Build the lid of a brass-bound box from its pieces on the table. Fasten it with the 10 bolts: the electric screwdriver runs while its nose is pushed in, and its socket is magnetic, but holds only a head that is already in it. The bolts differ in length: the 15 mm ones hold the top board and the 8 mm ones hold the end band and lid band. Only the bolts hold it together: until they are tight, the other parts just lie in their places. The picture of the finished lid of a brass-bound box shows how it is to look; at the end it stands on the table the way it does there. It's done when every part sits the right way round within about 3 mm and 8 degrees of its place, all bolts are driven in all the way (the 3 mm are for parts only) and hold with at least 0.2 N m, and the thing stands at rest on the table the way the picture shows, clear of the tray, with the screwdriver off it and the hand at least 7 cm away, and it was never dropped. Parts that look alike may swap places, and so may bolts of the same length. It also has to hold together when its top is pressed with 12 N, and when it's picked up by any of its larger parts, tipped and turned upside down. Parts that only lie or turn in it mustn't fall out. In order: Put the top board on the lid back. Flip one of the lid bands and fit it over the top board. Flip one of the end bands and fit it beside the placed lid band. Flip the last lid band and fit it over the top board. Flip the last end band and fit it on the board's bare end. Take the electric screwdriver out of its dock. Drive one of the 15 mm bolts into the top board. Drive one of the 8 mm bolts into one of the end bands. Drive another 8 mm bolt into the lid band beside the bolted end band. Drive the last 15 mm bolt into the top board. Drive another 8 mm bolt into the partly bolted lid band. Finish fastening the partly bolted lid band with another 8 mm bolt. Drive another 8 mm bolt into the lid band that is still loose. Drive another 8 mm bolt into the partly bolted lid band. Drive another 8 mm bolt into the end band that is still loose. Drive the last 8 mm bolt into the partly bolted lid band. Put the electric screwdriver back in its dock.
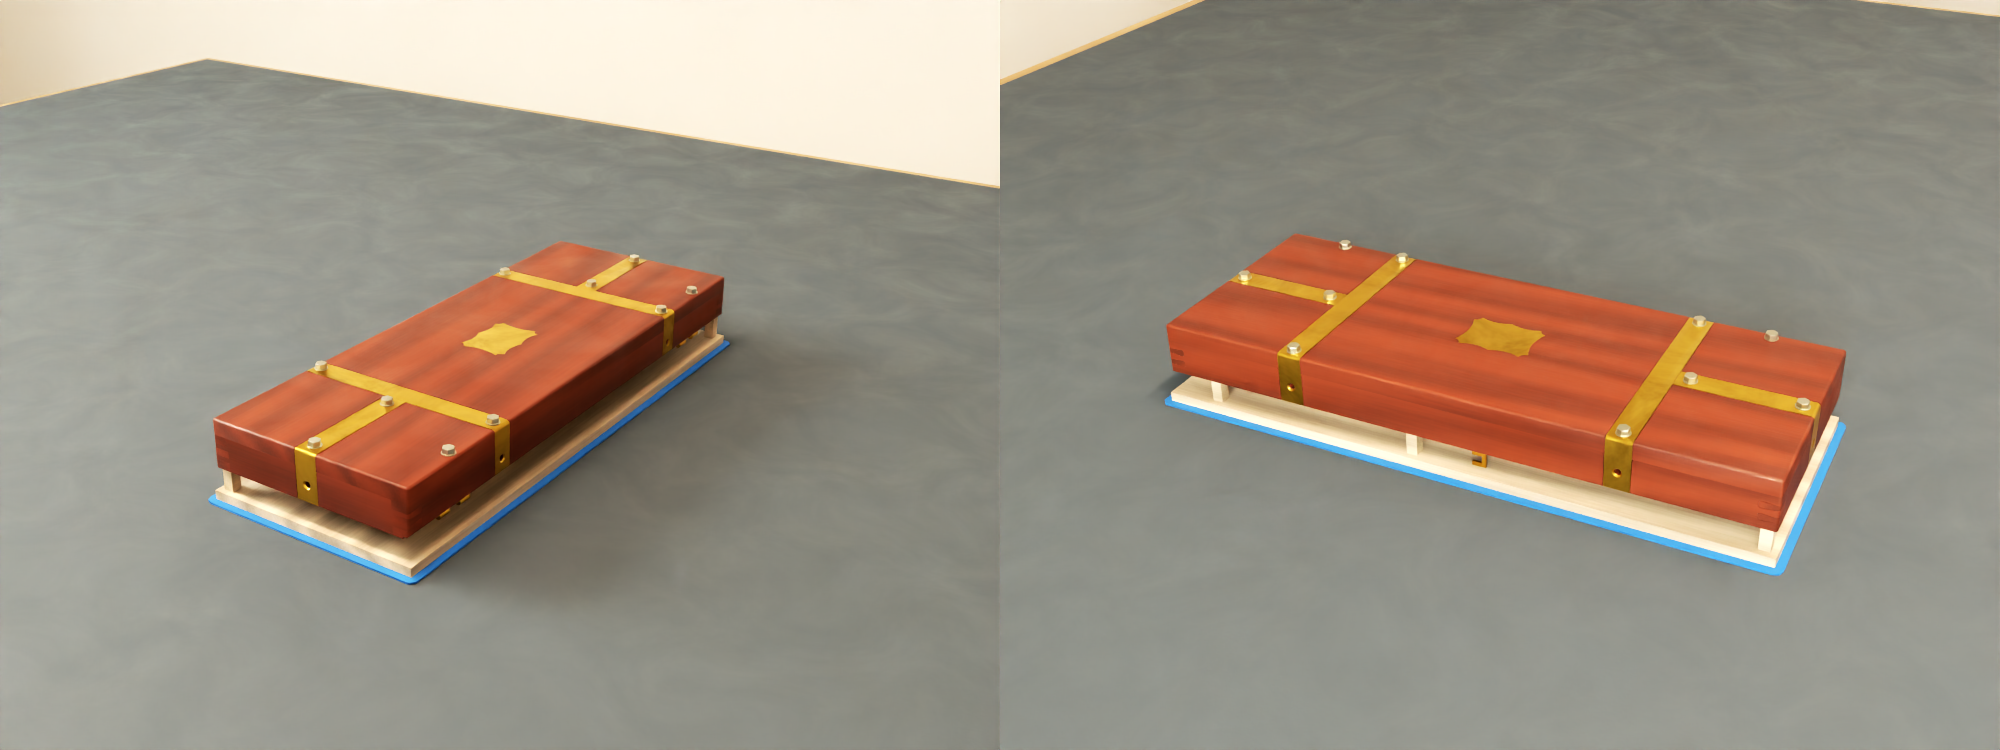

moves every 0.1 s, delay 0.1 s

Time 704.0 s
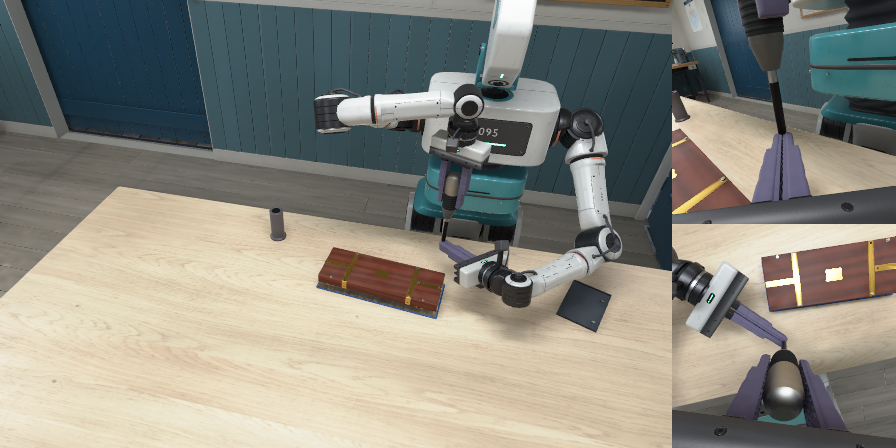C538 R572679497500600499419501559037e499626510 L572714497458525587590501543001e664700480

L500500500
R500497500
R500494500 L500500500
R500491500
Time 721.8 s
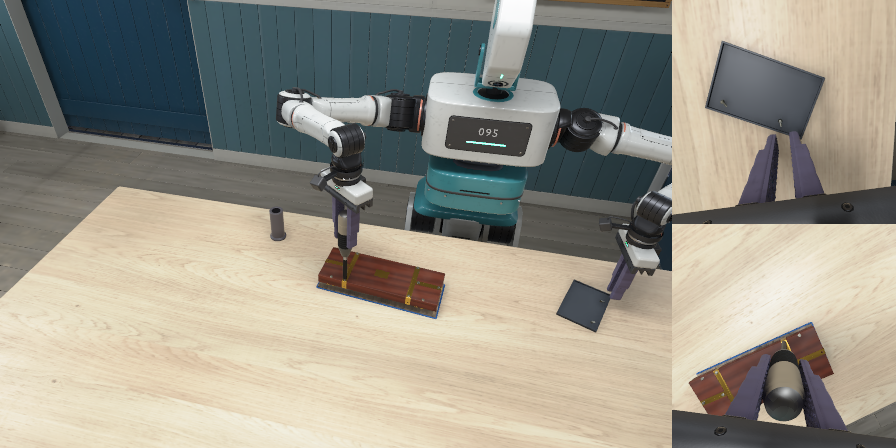C538 R506689472500600498439501579037e473637539 L675726464501600501518499598016e733658512

hold
hold
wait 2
Re499514495
hold
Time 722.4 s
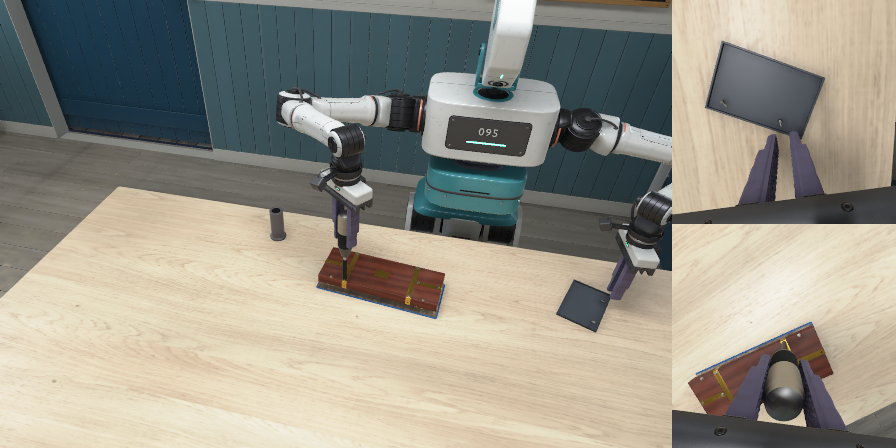C538 R506689472500600498439501579037e473637539 L675726464501600501518499598016e733658512

R500500500
hold
R501499499
R500501500
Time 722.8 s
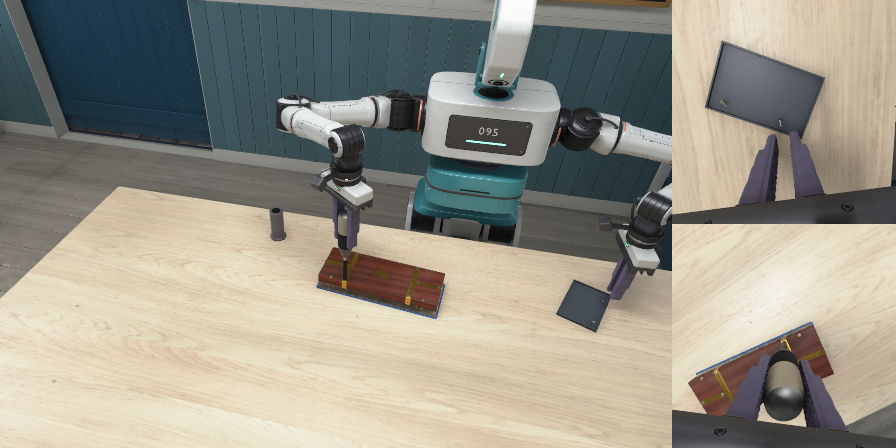C538 R507690472500600498439501579037e473641538 L675726464501600501518499598016e733657512

R500503500
R500504500
R500505500
R500505500
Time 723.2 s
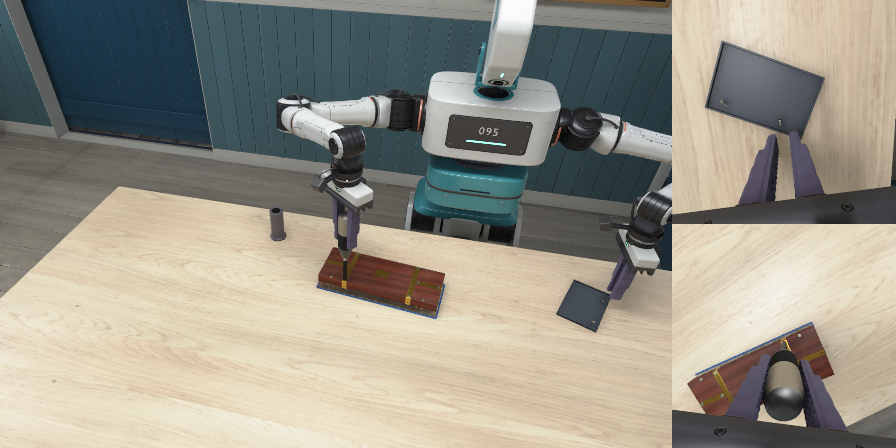C538 R507690472500600498439501579037e473641538 L675726464501600501518499598016e733657512

hold
R500504500
hold
R500504500
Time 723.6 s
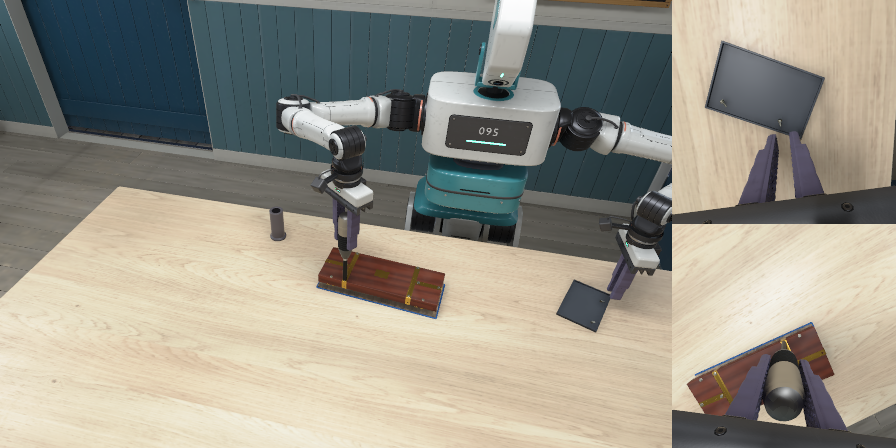C538 R507691472500600498439501579037e473641538 L675726464500600501518499598016e733657512

hold
R500504500
hold
hold
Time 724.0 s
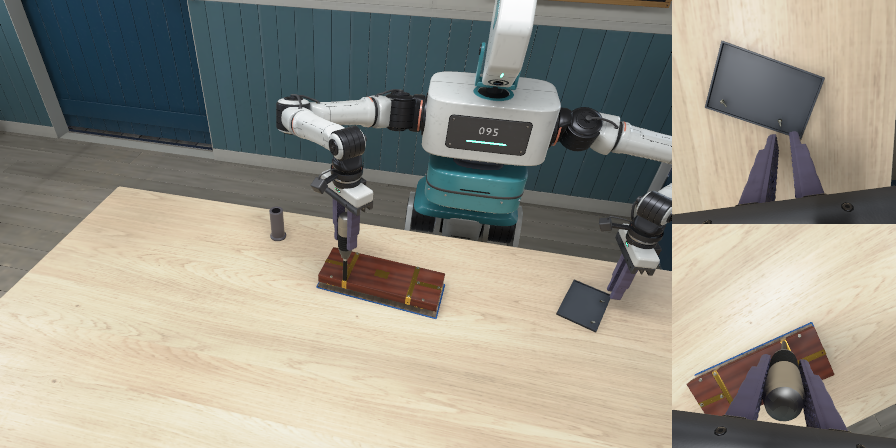C538 R507691472500600498439501579037e473641538 L675726464501600501518499598016e733657512

R500504500
hold
hold
R500504500
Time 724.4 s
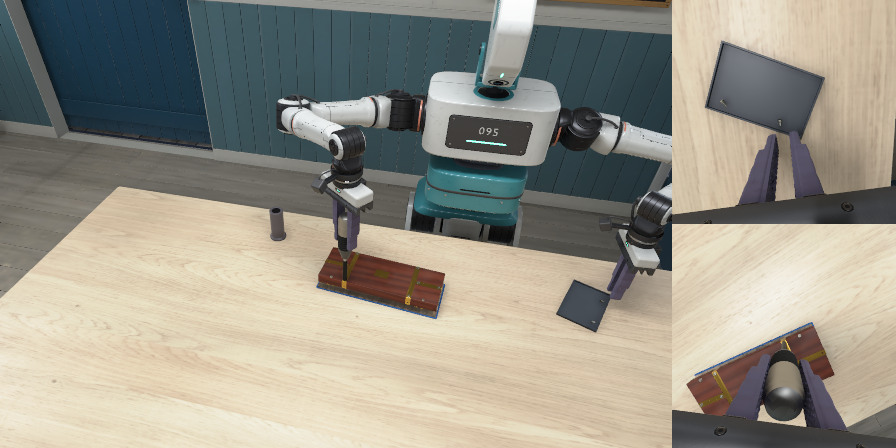C538 R507691472500600498439501579037e473641538 L675726464501600501518499598016e733657512

hold
hold
R500504500
hold
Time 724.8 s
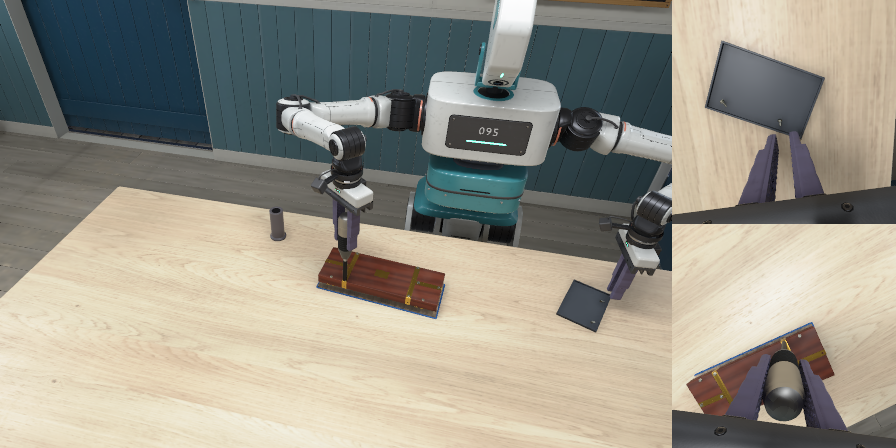C538 R507691472500600498439501579037e473641538 L675726464501600501518499598016e733657512

hold
R500504500
hold
hold
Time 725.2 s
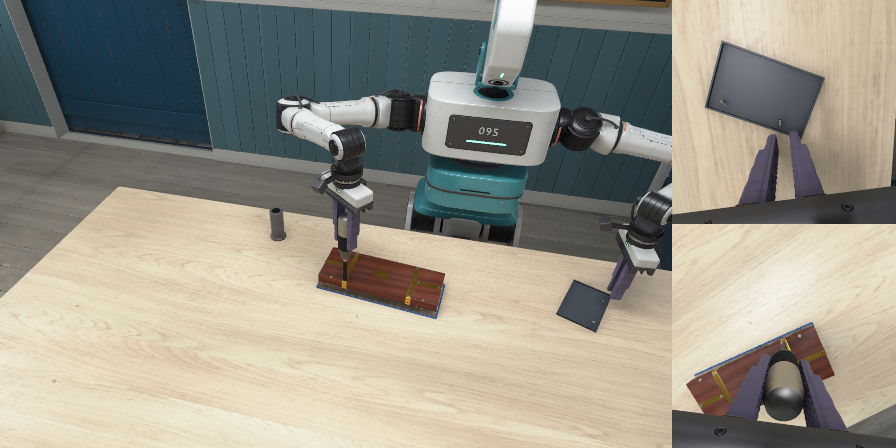C538 R507691472500600498439501579037e473641538 L675726464500600501518499598016e733657512

R500504500
hold
hold
R500504500
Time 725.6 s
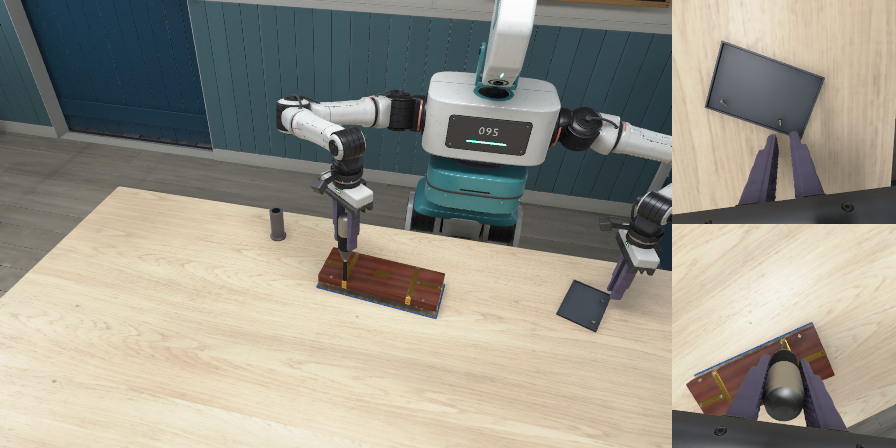C538 R507691472500600498439501579037e473641538 L675726464501600501518499598016e733657512

hold
hold
R500504500
hold
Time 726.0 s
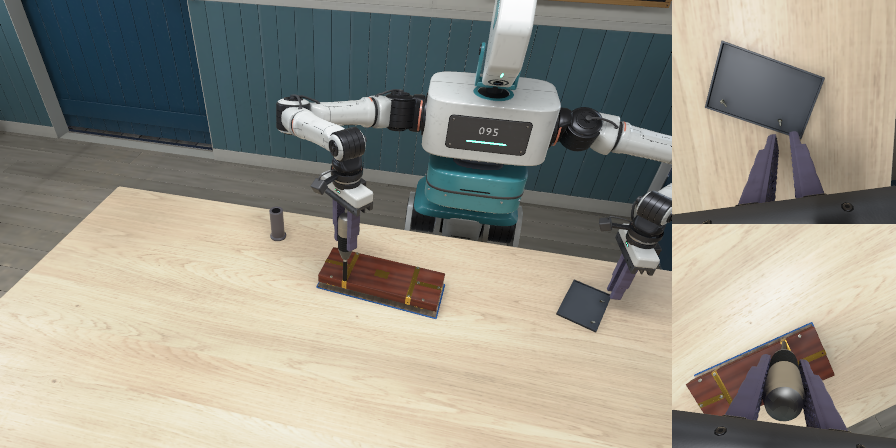C538 R507691472500600498439501579037e473641538 L675726464501600501518499598016e733657512

hold
R500504500
R500504500500501499500
hold
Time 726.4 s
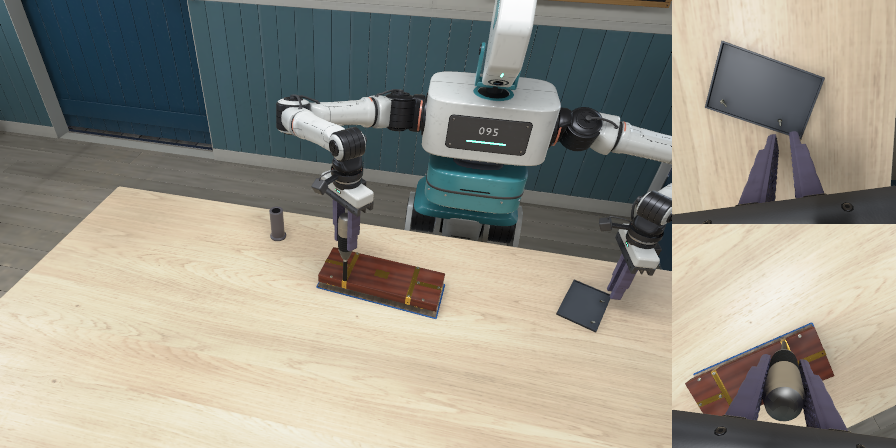C538 R507691472500600498438501579037e473641538 L675726464500600501518499598016e733657512

hold
hold
hold
hold
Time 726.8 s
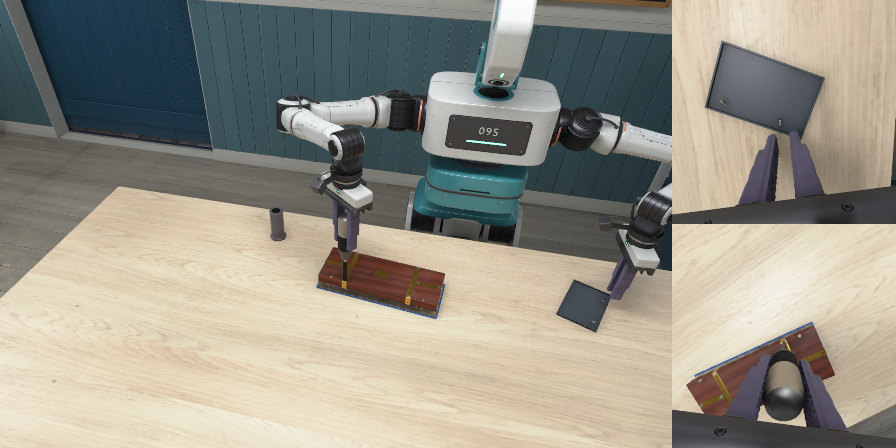C538 R506691472500600498439501580037e473642538 L675726464500600501518499598016e733657512

hold
hold
hold
hold
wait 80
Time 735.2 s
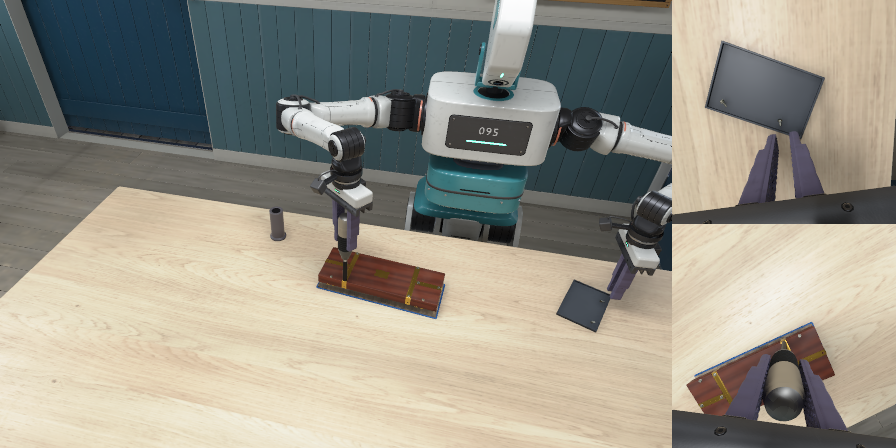C538 R507691472500600498439501580037e473642538 L675726464501600501518499598016e733657512

hold
hold
hold
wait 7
R500503500 L498501500
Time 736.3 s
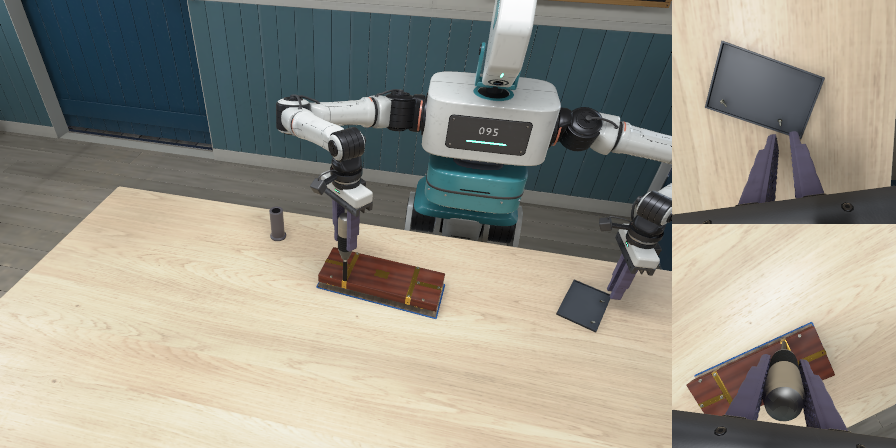C538 R507691472500600498439501580037e473642538 L675726464501600501518499598016e733657512

R500501500 L496502500
R500497500 L492505501
R501492500 L488507501500499500503
R501485500 L487508501
